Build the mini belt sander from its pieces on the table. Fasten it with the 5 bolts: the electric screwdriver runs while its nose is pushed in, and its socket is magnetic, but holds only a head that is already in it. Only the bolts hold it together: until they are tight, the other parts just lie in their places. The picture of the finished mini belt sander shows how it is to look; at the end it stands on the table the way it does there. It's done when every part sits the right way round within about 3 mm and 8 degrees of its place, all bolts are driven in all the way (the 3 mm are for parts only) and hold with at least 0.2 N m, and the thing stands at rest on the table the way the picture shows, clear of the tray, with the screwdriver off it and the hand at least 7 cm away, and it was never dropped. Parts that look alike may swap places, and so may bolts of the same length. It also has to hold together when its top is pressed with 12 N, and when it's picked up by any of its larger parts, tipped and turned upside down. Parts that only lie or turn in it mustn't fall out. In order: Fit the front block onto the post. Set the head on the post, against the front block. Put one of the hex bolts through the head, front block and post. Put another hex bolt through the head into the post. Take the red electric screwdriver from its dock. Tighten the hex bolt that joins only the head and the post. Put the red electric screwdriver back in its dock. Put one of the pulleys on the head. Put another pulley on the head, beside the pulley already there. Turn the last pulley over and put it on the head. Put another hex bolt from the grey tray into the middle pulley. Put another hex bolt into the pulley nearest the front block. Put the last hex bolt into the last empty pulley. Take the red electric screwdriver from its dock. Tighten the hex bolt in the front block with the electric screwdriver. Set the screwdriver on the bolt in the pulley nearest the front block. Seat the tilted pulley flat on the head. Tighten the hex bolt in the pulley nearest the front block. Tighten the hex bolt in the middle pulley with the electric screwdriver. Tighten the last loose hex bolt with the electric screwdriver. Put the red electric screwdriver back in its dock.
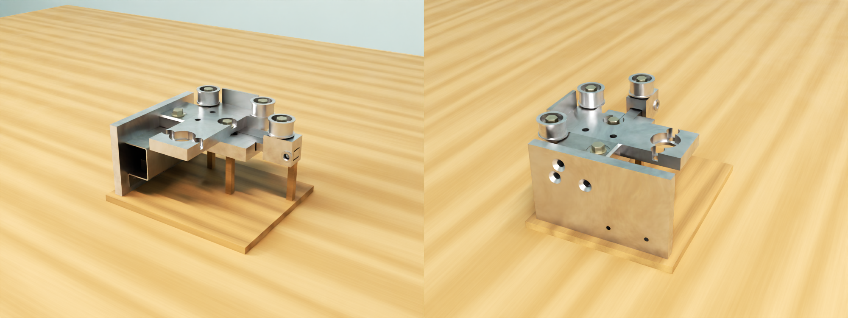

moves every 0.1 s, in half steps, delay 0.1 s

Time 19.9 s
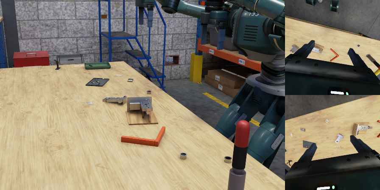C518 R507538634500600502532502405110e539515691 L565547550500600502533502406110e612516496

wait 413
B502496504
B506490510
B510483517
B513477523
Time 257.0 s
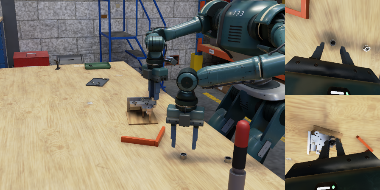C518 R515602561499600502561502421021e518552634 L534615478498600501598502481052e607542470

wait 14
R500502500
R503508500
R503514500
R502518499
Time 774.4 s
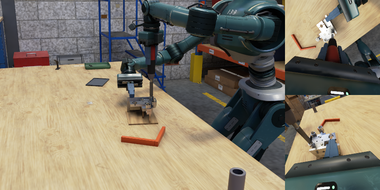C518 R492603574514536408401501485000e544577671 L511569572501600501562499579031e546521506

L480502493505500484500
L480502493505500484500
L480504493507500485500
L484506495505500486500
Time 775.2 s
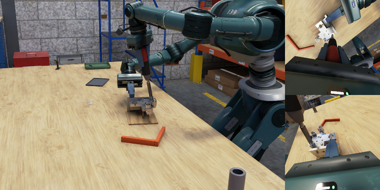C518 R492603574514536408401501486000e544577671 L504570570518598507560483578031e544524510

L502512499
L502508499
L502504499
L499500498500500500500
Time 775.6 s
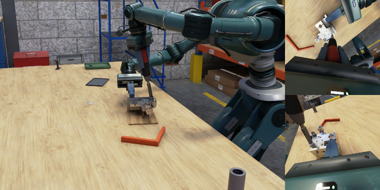C518 R492603574514536408401501486000e544577671 L505571570518598507560483578031e544525510

L500500500
hold
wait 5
L500500500
L507500502498500504500
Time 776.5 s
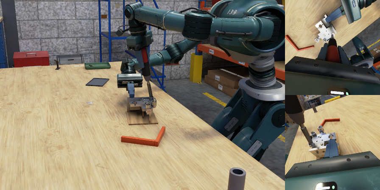C518 R492603574514536408401501485000e544577671 L505571570518598507560483578031e544525510

L514498505495500511500
L520498507493500515500
L523498508495500516500
L524500509495500516500
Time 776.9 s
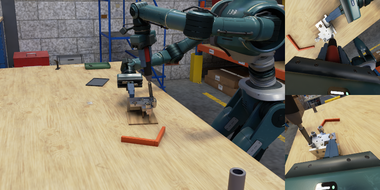C518 R492603574514536408401501486000e544577671 L507570571511599505561489578031e545524508

L522500509493500515500
L516500508495500511500e505486496
L511500505498500507500
hold
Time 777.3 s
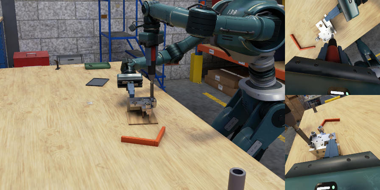C518 R492603574514536408401501485000e544578671 L512570572500600500562500579031e547521506

hold
hold
hold
hold
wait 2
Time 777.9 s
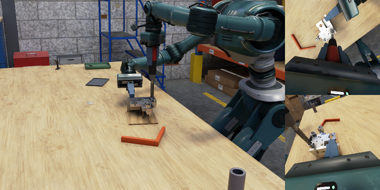C518 R492603574514536408401501486000e544578671 L512570573499600500562501579031e547521506

hold
hold
hold
hold
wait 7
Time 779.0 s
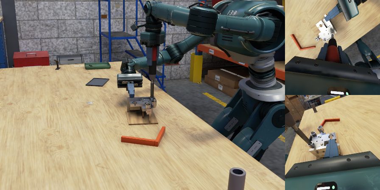C518 R492603574514536408401501486000e544578671 L512570573499600500562501579031e547521506

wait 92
L500502500
L500508500
L500512500
L500512500
L500512500
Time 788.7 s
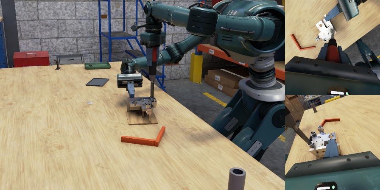C518 R492603574514536408401501486000e544578671 L513570573498600500562501579031e547521506

L500512500
L500514500
hold
L500514500
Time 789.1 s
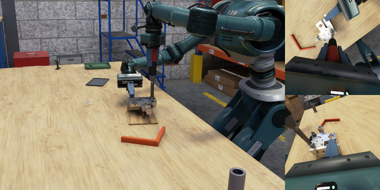C518 R492603574514536408401501486000e544578671 L513571573498600500562501579031e547521506

hold
L500514500
hold
L500516500
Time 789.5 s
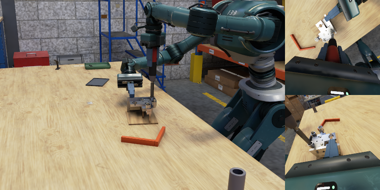C518 R492603574514536408401501486000e544578671 L513571573498600500562501579031e547521506

hold
hold
hold
hold
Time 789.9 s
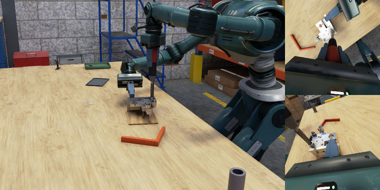C518 R493603574514536408401501486000e544578671 L513571573498600500562501579031e547521506

L500516500
hold
hold
hold
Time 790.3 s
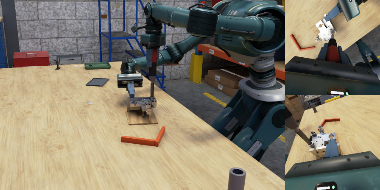C518 R493603574514536408401501486000e544578671 L513571573498600500562501579031e547521506

hold
hold
Le494546502
L500514500
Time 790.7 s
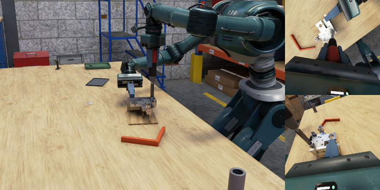C518 R492603574514536408401501486000e544577671 L513572573498600500562501579031e546524506

hold
L500514500
L500514500
L500516500
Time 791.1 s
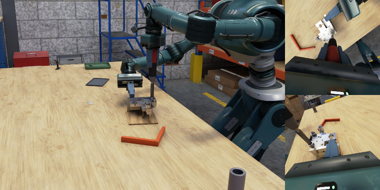C518 R492603574514536408401501486000e544577671 L513572573498600500562501579031e546527506

hold
hold
hold
hold
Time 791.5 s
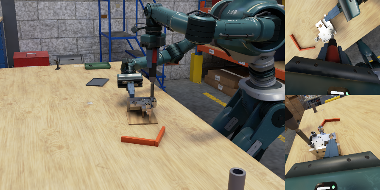C518 R493603574514536408401501486000e544577671 L513572573498600500562501579031e546527506

hold
L500516500
hold
hold
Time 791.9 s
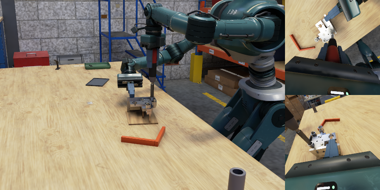C518 R493603574514536408401501486000e544577671 L513572573498600500562501579031e546527506

hold
hold
hold
hold
